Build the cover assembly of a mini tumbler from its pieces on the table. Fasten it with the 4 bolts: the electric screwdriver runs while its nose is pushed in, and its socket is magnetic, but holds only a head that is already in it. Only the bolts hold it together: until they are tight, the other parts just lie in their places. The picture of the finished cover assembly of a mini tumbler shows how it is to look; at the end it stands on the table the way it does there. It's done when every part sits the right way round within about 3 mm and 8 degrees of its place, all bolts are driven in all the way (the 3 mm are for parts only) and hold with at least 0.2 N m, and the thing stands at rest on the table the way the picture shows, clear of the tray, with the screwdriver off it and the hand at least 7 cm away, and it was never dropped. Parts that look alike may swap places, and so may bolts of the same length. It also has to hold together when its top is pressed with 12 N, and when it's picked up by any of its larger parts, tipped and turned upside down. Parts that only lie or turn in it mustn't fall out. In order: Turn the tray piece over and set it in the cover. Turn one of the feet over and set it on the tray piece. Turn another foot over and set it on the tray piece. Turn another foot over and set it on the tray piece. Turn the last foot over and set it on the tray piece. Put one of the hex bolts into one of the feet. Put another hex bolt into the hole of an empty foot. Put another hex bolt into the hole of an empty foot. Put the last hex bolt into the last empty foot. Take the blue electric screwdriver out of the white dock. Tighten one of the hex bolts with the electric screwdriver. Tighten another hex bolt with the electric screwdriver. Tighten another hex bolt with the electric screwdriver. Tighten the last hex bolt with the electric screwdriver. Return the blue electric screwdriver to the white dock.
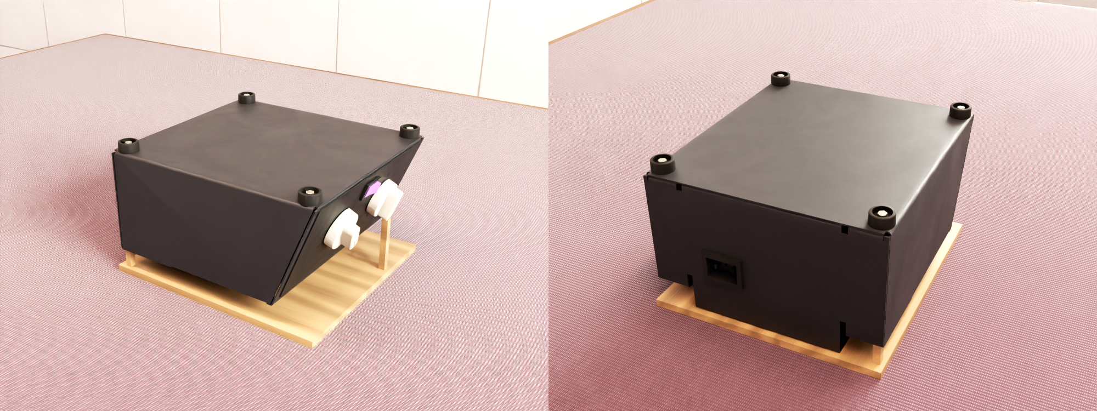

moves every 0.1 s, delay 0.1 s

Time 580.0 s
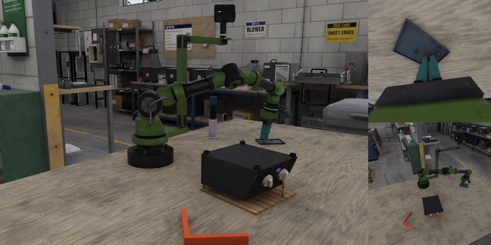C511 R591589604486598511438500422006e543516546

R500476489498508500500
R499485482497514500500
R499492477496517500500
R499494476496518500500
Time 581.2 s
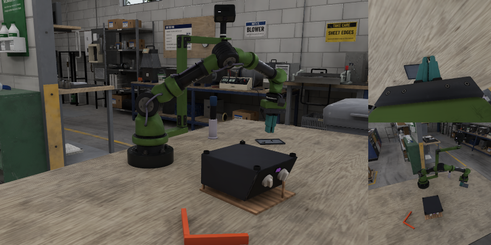C511 R589576578492600504402493481006e535498530

R498496475496519500500
R498496475497519500500
R497496476497518500500
R498495476497518499500
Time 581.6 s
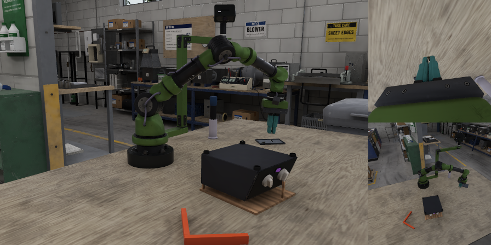C511 R588574567493600501401493510006e531493526

R498495476497518499500
R497495476497519499500
R496496476497519499500
R496496476497518500500
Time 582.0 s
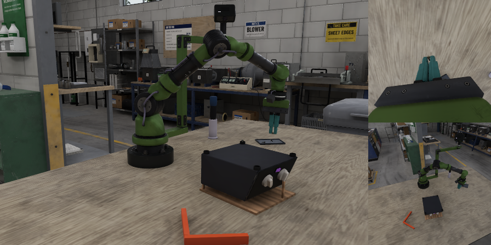C511 R587572556495600498407496537006e527489522

R496496476497518500500e491494491
R496496476497519499500
R496496476497519499500
R495496477497518499500
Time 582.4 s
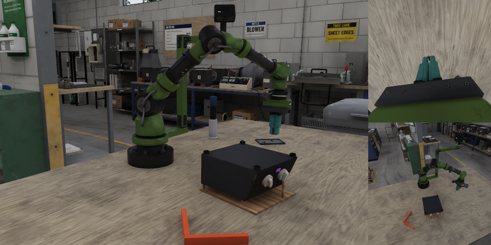C511 R585570546495600495421499562006e523485519

R495495476497518499500
R495495476498519498500
R495496476498519498500
R495496476498518499500
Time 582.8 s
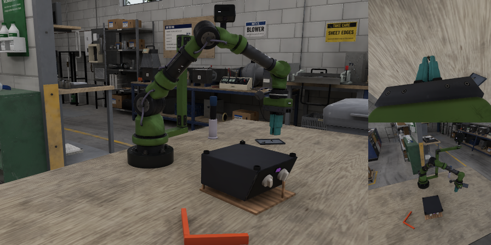C511 R583568535496600493441503581006e518482517

R495496477498518499500
R494496477498519498500
R494496477498519498500
R494496477498518499500
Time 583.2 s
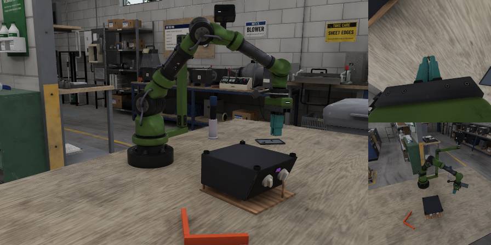C511 R581567526496600491466507594006e514479516

R494496478498518499500
R493496478498519498500
R493495478498519498500
R493496477498518498500
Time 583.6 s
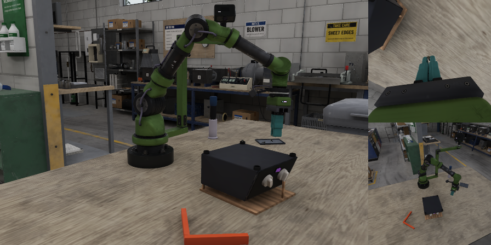C511 R578565516496599490494510599006e510476515

R493496478498518498500
R493496478498519498500
R493496478498519498500
R493496478498519498500
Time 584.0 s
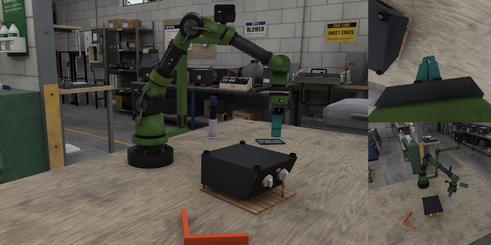C511 R575563506496599488522513597006e507475515

R493495479498518497500
R492496479498518497500
R492497479499518498500e493498495
R491496479499519498500
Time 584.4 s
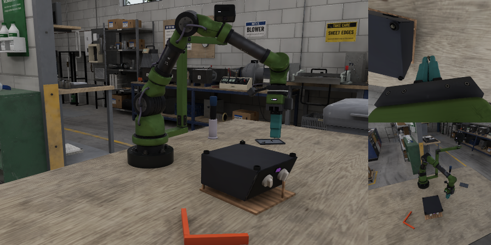C511 R572561497496599486548514586006e503473515

R491496479498519497500
R492496480498518497500
R492496480499518497500
R492496479499519497500
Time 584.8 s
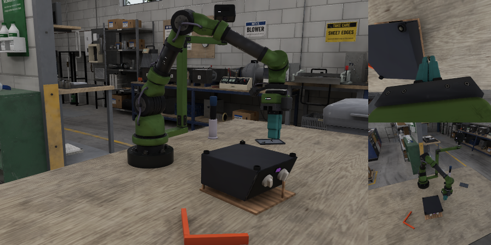C511 R568560488496599485571513569006e501472513

R491496479499519497500
R491496480499518497500
R490496480498518497500
R490496481498518497500
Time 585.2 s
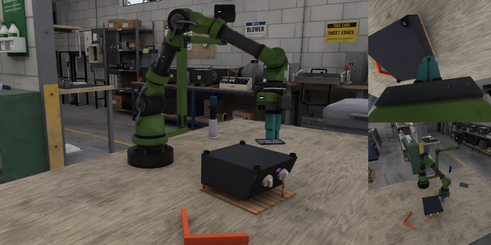C511 R564558479497599485588510547006e499471513

R490496482499519497500
R491496482499519497500
R491496481499518497500
R491496481499518497500
